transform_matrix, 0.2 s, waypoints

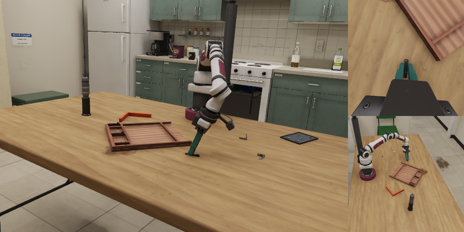R 477 209 15, 8 -34 -94, -98 -21 0, 11. Camera 1334 661 406, -82 -51 -26, -54 84 5
matrix: 0.197 -0.977 0.078 0.477 -0.918 -0.212 -0.336 0.209 0.345 -0.005 -0.939 0.015; gripper: 0.011

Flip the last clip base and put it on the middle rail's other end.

matrix: 0.221 -0.971 0.086 0.482 -0.912 -0.237 -0.334 0.202 0.345 -0.005 -0.939 0.025; gripper: 0.001
